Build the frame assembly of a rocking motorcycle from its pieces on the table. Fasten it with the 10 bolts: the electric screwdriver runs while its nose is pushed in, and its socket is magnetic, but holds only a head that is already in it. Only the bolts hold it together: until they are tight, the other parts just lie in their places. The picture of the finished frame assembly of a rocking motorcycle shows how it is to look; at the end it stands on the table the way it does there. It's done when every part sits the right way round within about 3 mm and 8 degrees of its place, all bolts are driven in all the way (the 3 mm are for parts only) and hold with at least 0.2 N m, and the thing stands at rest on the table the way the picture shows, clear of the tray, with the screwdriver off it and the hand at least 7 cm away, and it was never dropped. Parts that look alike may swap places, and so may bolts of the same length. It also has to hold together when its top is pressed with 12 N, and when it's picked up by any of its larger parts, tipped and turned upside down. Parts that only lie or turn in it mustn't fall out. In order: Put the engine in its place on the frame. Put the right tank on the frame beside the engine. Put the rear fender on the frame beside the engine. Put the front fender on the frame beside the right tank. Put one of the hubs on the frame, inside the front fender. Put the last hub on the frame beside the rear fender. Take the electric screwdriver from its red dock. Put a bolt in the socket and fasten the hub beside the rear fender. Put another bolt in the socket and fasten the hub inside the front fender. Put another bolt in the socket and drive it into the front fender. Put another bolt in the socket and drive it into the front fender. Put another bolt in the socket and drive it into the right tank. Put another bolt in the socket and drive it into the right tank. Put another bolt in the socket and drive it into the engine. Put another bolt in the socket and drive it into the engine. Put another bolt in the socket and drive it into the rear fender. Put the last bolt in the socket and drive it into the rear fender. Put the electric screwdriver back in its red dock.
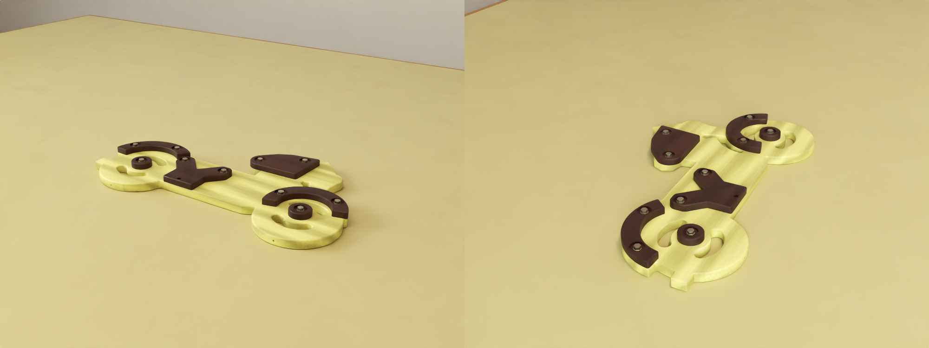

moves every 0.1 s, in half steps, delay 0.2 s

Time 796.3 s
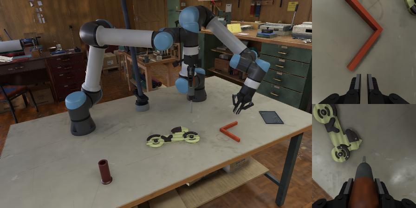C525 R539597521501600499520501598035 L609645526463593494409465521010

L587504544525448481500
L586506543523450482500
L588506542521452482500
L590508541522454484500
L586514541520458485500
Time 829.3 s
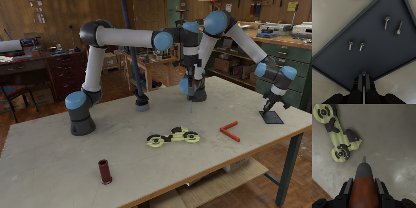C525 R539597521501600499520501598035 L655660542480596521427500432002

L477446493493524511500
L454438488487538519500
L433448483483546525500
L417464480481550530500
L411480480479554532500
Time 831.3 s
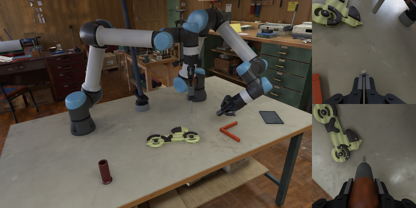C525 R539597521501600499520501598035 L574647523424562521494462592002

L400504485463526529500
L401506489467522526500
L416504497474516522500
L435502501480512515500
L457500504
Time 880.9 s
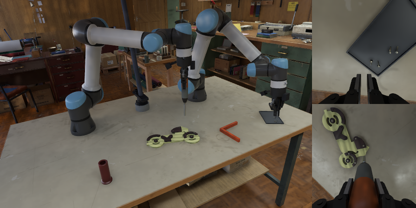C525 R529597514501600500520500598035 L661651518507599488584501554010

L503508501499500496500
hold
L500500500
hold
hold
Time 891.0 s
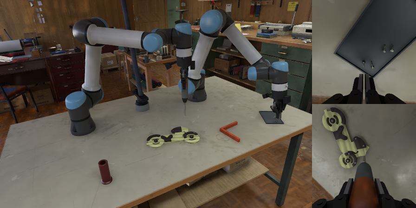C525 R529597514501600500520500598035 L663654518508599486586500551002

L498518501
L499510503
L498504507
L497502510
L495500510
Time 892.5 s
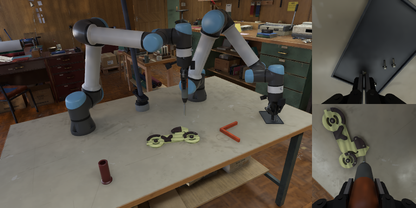C525 R529597514501600500520500598035 L660660524506599485593500537002

L495500510
L497500510
L497500510
L495500510500500500508
L496496508
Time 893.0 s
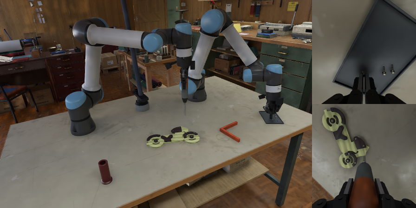C525 R529597514501600500520500598035 L659659526506599485593500537002

L499490504500498500500
L502482499500492500500
L504478494501484502500
L504480494501484502500
L503486497500490500500
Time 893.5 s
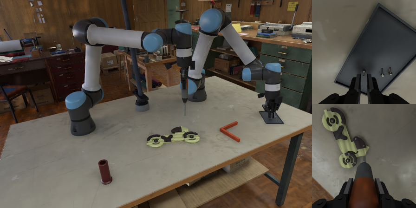C525 R529597514500600500520500598035 L659657528507599485591500541010

L503492497500494500500
hold
hold
hold
hold
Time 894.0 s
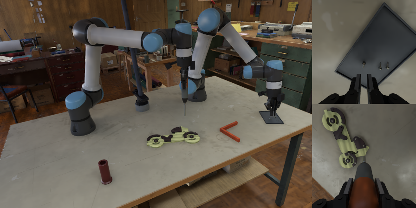C525 R529597514501600500520500598035 L659654527507599486588501548010

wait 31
L500502500500504500500
L498508501499508498500
L498510501499510498500
L498512501500512500500
L498510501500512500500
L498512501500510500500
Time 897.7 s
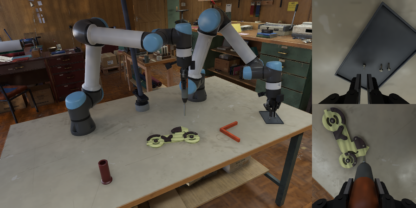C525 R529597514501600500520500598035 L659656527507599486590500543010

L498510501
L500512500
L500510500
L500510500
L500508500
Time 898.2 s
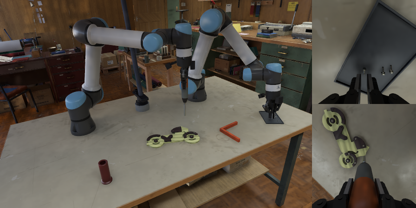C525 R529597514501600500520500598035 L659659527506599485593500537010

L500508500
hold
L500504500
L500506500
L500500500
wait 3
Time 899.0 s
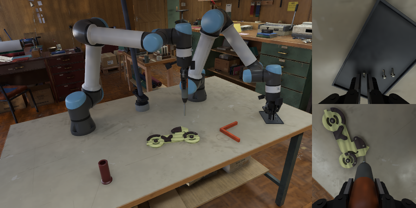C525 R529597514501600500520500598035 L659660527506599485593500537010

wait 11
L500500500500500500495
L500500500500500500495
hold
hold
hold
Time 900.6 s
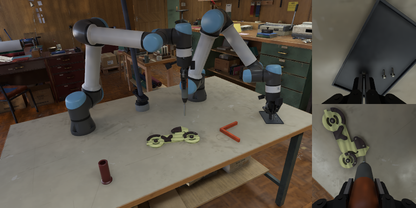C525 R529597514501600500520500598035 L659660527506599485593500537002

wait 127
L500498500
L499484498503500501500
L495464497503498503500
L475444496507494508500
L451434493513490514500
L427444489517486520500
L409464487518484521500
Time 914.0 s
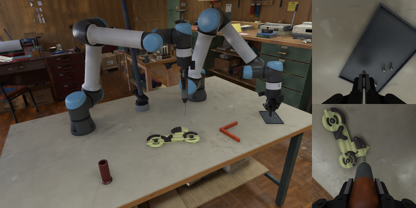C525 R529597514500600500520500598035 L655652526502599489592503540002

L400482485521484525500
L397490484522484526500
L396498485524482528500
L396502485525480530500
L397506484525480531500
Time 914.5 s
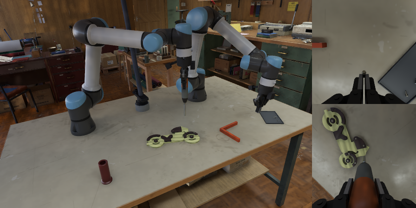C525 R529597514500600499520500598035 L630644523483598506583512554002

L397506484525480531500
L400506485525478530500
L398504486525478531500
L400504485524478532500
L400504485524478532500
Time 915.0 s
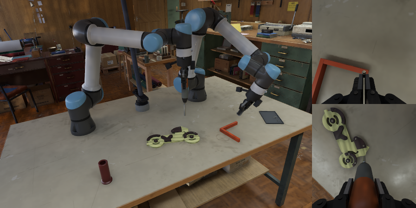C525 R529597514500600499520500598035 L605645519459589521569516570002

L397504484525478531500
L395504483525478531500
L397504484523480530500
L397504484522480528500
L396504485522480528500
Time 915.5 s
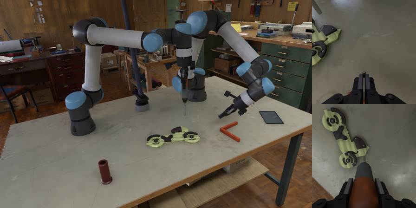C525 R529597514501600499520500598035 L575646515430566528548513587002

L396504487520480527500
L397504490518482523500
L399504494516484522500
L411502499513486519500
L427502504509490514500
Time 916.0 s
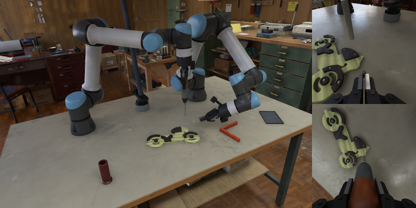C525 R529597514500600499520500598035 L550647512415545527532505595002

L453500503505494509500
L472500505
L489500504500498500500
hold
hold
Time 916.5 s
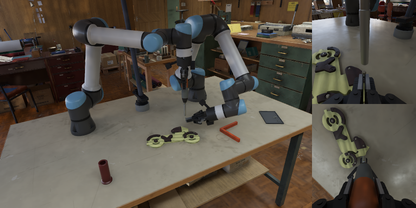C525 R529597514500600500520500598035 L533648513409534524526500597002

hold
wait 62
R500502500500508500500
R502508499500516500500
R501510497500520500500
R499510498500522500500
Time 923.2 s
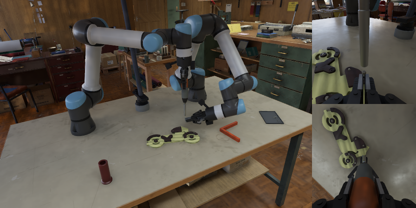C525 R529597514501600500522500598035 L533648513409535523525500597002

R500508500500522500500
R500506500500522500500
R500504500500524500500
R500502500500526500500
R500500500500528500500
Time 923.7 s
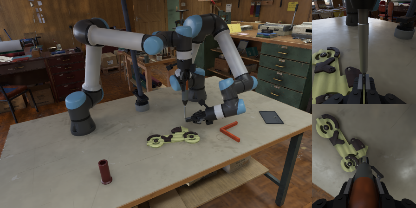C525 R529600514500600499543500590035 L533648513409535523525500597002

R499498498500530500500
R499498498500532500500
R500498500500532500500
R500500500500510500500
R500500500500484500500
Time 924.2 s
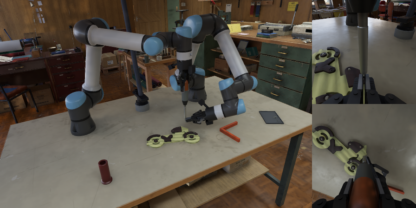C525 R529601514500600500564500576035 L533648513409535523525500597002

R500500500500472500500
R500498500498472501500
R500498500500486500500
R500500500500502500500
R500500500500508500500
